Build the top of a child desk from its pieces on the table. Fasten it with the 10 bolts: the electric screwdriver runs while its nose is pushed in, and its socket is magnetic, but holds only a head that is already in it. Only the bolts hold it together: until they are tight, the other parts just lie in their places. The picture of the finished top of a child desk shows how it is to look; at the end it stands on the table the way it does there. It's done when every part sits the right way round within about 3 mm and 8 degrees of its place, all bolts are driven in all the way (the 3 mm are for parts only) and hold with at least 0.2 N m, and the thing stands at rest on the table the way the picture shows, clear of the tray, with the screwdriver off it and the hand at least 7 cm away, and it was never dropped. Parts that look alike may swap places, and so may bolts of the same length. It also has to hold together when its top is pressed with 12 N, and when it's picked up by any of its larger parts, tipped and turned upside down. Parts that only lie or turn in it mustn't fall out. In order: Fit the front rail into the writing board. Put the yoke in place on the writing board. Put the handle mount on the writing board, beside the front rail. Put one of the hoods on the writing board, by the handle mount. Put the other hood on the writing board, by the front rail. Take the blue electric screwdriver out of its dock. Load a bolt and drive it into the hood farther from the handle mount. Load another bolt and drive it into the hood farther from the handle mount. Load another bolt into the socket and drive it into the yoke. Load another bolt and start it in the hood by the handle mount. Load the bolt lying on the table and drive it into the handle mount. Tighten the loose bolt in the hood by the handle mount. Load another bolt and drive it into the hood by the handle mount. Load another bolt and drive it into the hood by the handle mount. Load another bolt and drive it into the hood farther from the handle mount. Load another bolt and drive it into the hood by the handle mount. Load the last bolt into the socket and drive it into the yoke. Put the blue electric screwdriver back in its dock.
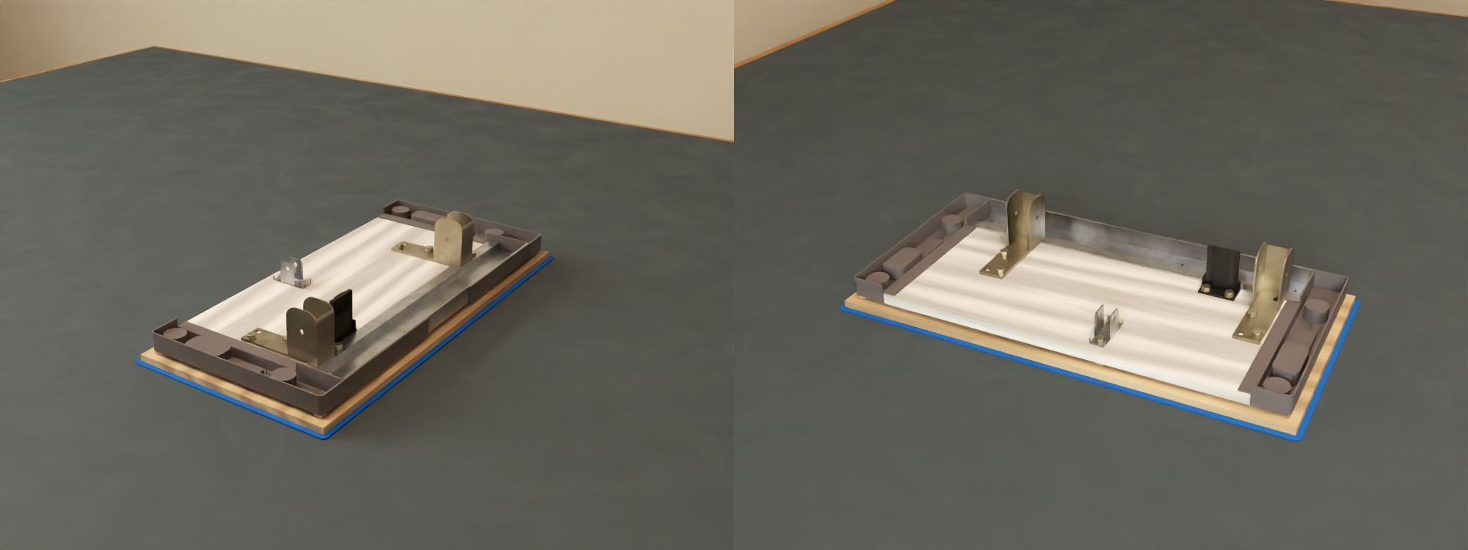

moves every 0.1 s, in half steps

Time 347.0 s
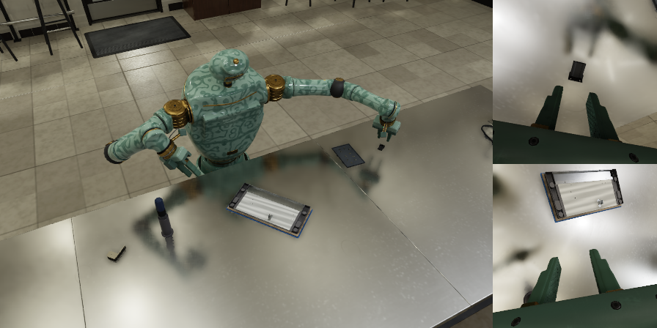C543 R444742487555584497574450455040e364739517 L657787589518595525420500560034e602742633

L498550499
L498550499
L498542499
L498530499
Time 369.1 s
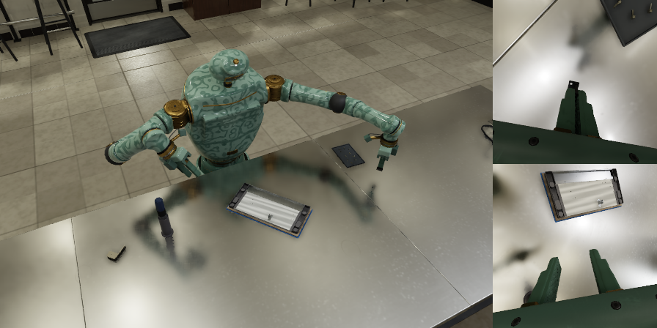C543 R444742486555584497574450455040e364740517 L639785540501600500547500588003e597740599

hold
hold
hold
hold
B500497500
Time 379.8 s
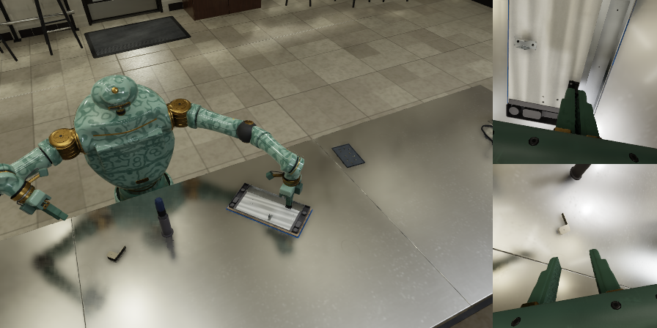C543 R340742438555584498574450455040e260740469 L534791492501600500547500588003e493743552

L501514503
L499508502
L499504502
L501502503
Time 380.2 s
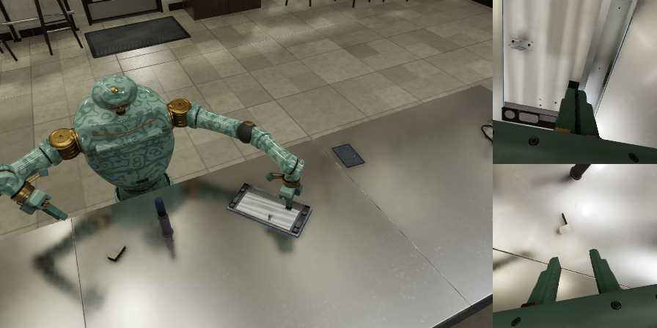C543 R340742438555584498574450455040e260740469 L535794493501600500547500588003e493744552

hold
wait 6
L498500499
hold
L500500500
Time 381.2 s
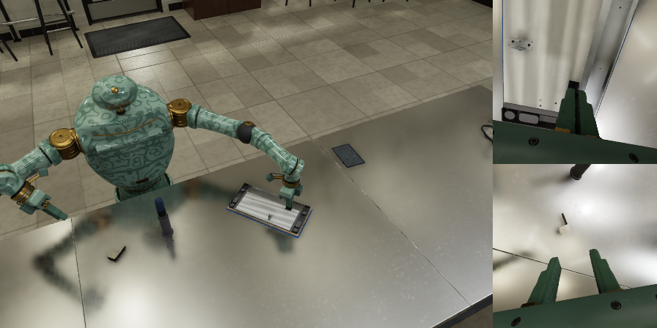C543 R340742438555584498574450455040e260740469 L535794492501600500547500588003e493744552

hold
hold
hold
hold
hold
hold
hold
hold
hold
hold
hold
hold
L501500503
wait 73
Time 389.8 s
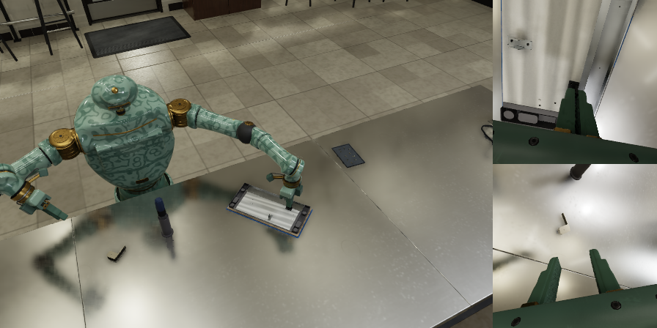C543 R340742438555584498574450455040e260740469 L535794493501600500547500588003e493744552

L500500500500500500514
L500500500500500500509
hold
hold
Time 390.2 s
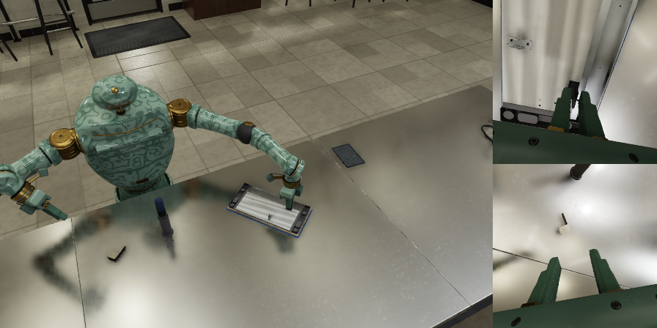C543 R340742438555584498574450455040e260740469 L535794493501600500547500588012e493744552

L499496502
L500492500
L498486499
L497474501
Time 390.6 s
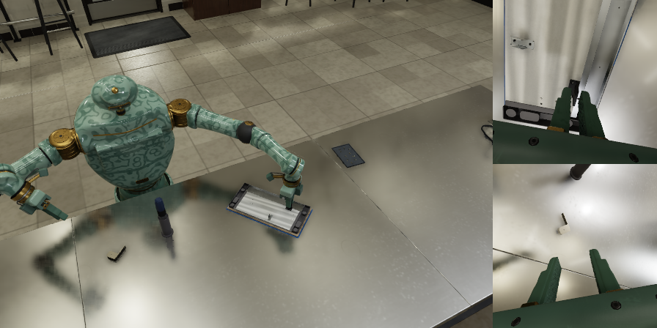C543 R340742438555584498574450455040e260740469 L535792492501600500547500588012e493743551

L495464502500502500500
L482458501500508500500
L463460499498518499500
L440466501496532500500
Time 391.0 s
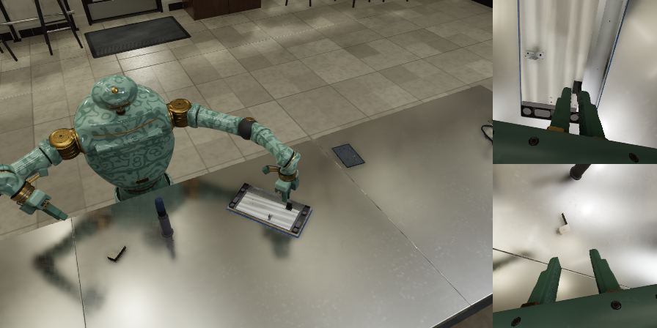C543 R340742438555584498574450455040e260740469 L531785492501600499553500585012e494741555

L421476504495542502500
L406486503494548504500
L395490503494554504507
L393490499494556504500
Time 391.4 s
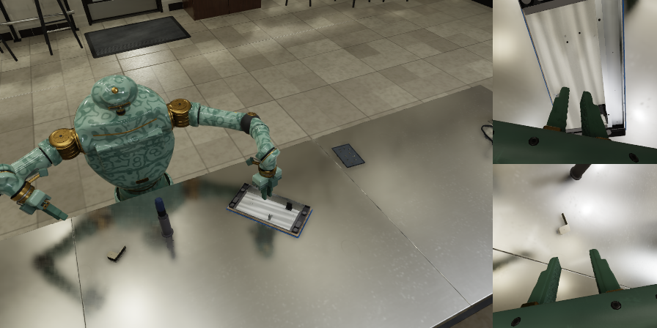C543 R340742438555584498574450455040e260740469 L511781493500600494579504561017e496742565

L393488498494554504516
L393490504494554504500
L394490506494554504507
L393490504494556504500
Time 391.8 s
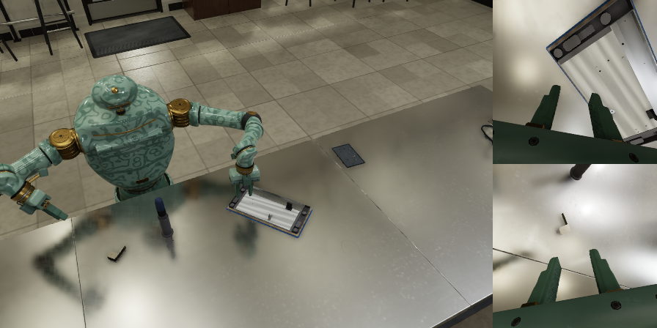C543 R340742438555584498574450455040e260740469 L485778493495599490598507520040e497743568

L392490501494556504500
L392490501494554504500
L390490500494554504500
L392488501492556503500
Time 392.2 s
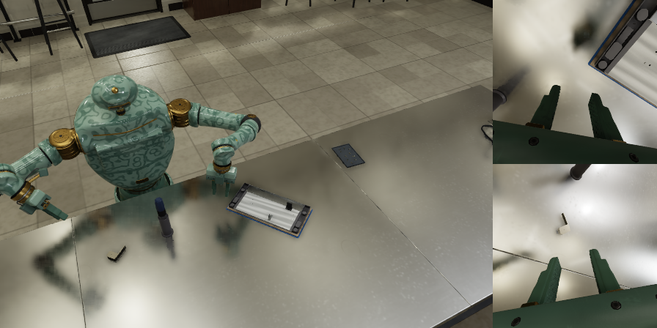C543 R340742438555584498574450455040e260740469 L465777493490599489598508484040e496744564

L394486502492556503500
L395488505494554504500
L397488504494554504500
L395488503494556504500
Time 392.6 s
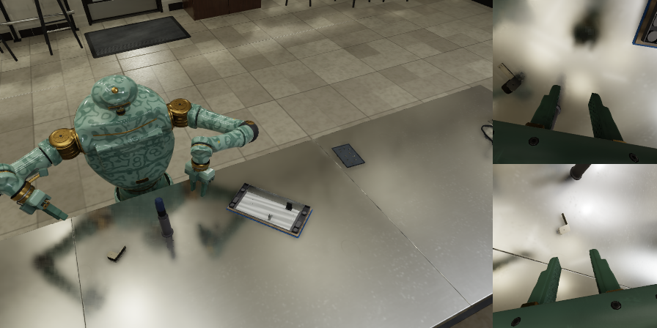C543 R340742438555584498574450455040e260740469 L442774494484598489583508445040e493745554

L394488502492554503500e470512431
L393488504492552503500
L392488506492554503500
L394488506492554503500e448510421
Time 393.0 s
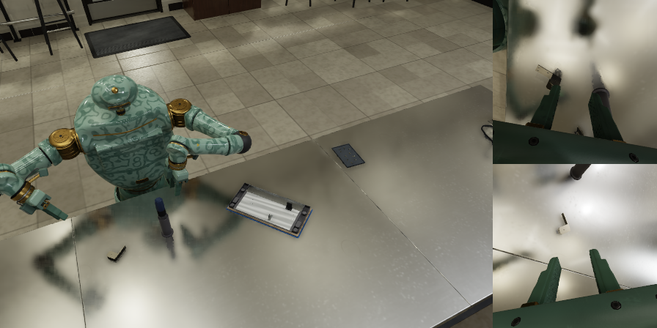C543 R340742438554584498574450455040e260740469 L416771495477597492549504413040e486746538

L401492505495552502500
L417504504495542502500
L437516502495532502500
L462528502497520503500
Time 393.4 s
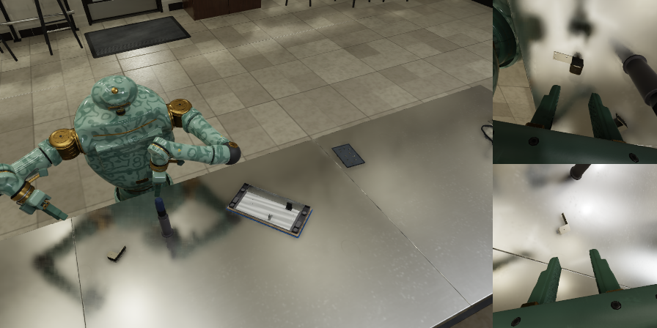C543 R340742438555584498574450455040e260740468 L400773496475597495522501402040e475749525

L480534500499510502500e482542496
L493528501
L498518504
L501508503498500499500
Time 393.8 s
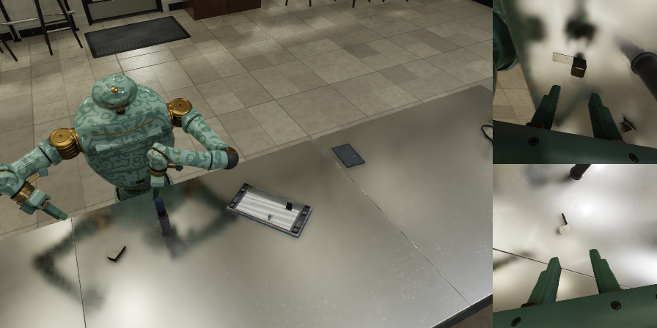C543 R340742438555584498574450455040e260739469 L398779496474597496519501402040e472756525

L500502500
hold
hold
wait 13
L499502502500500500503
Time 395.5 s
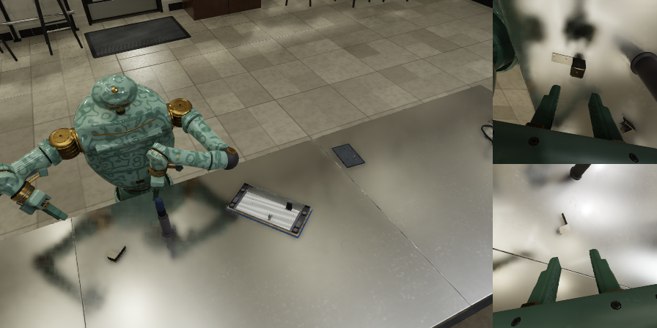C543 R340742438555584498574450455040e260739469 L398779496475597496519501402040e472756525

L502512501
L502526501500500500493
L500540500
L498548499500500500497e492550514
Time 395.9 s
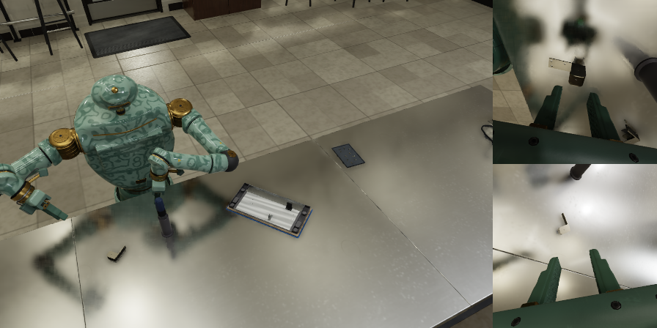C543 R340742438555584498574450455040e260739469 L398786495474597496519501402035e472761526

L500548500
L502542501
L502534501
L500528500
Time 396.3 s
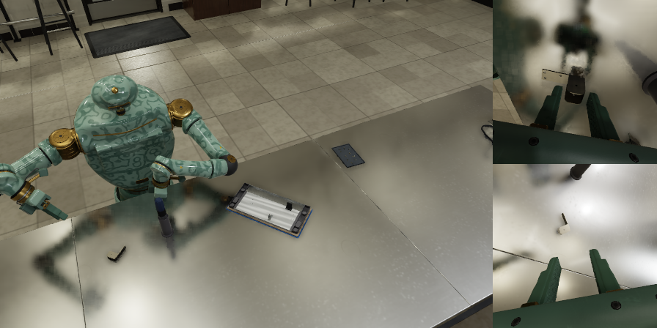C543 R340742438555584498574450455040e260740469 L398795495474597496519501402035e470770530

L500520500
L499512502
L499506502
hold
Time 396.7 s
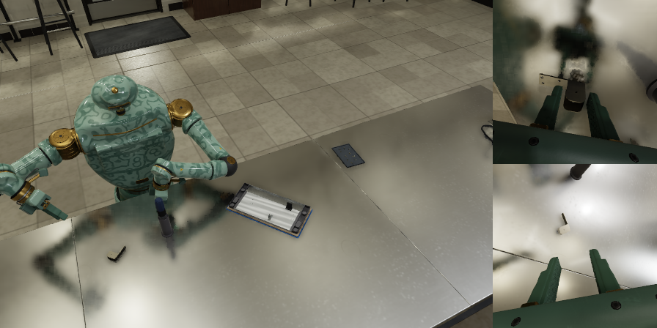C543 R340742438555584498574450455040e260740469 L398798495474597496519501402035e470772531

hold
L499498502500500500487
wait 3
L500498500500500500497
L500498500500500500506
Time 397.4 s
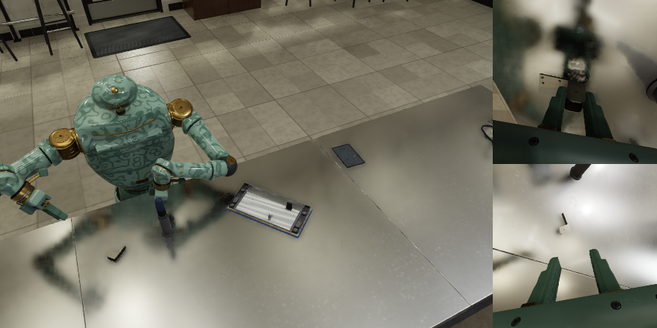C543 R340742438555584498574450455040e260740469 L398797495474597496519501402025e470772531

hold
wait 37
L501494503
L501482503
L501468503
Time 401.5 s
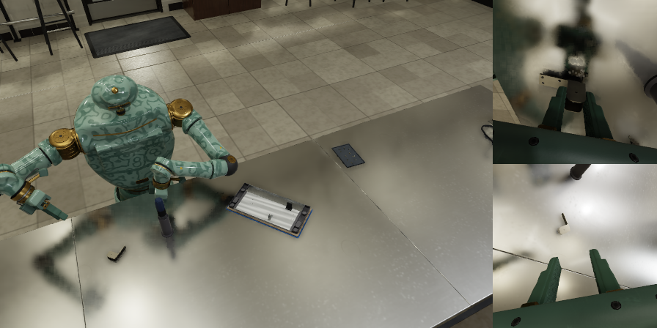C543 R340742438555584498574450455040e260740469 L398795496474597496519501402024e470771530

L499456502499500502500e505470485
L497442501497500503500
L500434500491498505500
L506428496485496509500
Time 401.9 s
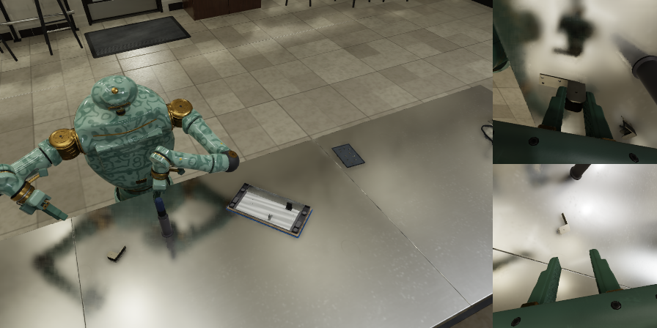C543 R340742438555584498574450455040e260740469 L399782495472595490520496402024e473762527

L521432492482490511500e525478518
L541448492487480509500
L565466492496468505500
L584482494504460500500e547478552
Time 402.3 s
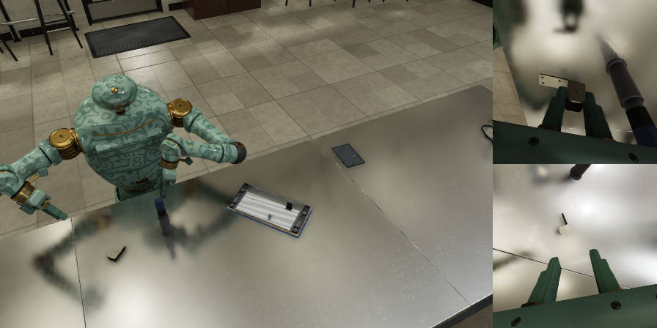C543 R340742438555584498574450455040e260740469 L410772493470593478538491408024e480757534

L595494495510454498500
L600502497512450497500
L601502500511450496500
L600500497511452496500
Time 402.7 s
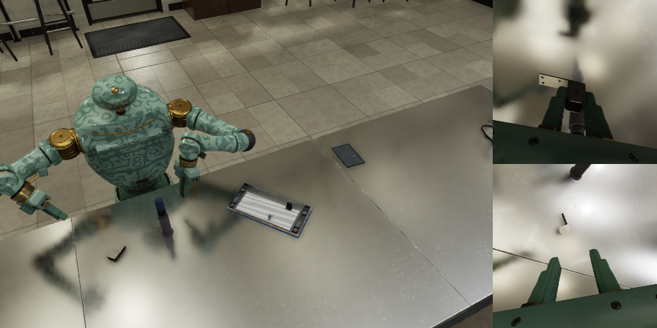C543 R340742438555584498574450455040e260740469 L432772492480595476569497428024e490751548

L601500496511450496500e523480550
L601498496509450495500
L600496497506450496500
L599498499506450496500
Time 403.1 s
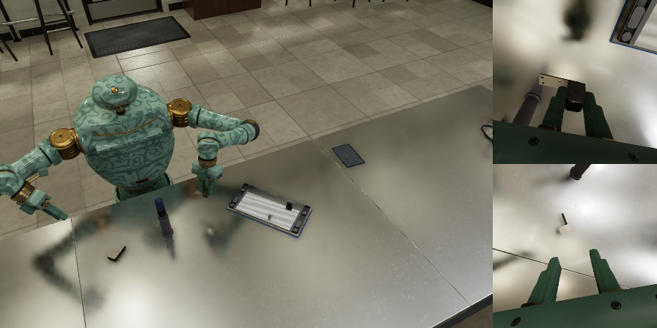C543 R340742438555584498574450455040e260740469 L454772491491597477591499459024e495747559

L601500500506450496500
L603500501503450497500
L603498501502450496500
L599498499502450496500
